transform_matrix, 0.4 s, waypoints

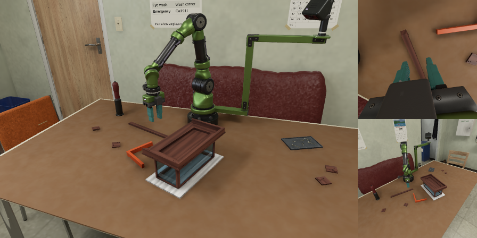R 223 -175 109, 0 1 -100, 89 -46 -1, 39. Camera 1206 332 625, -84 -33 -43, -35 94 -3
matrix: 0.464 0.886 -0.003 0.223 0.886 -0.464 0.009 -0.175 0.006 -0.007 -1.000 0.109; gripper: 0.039

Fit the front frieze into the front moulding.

matrix: 0.321 0.947 -0.002 0.198 0.947 -0.321 0.003 -0.183 0.002 -0.003 -1.000 0.052
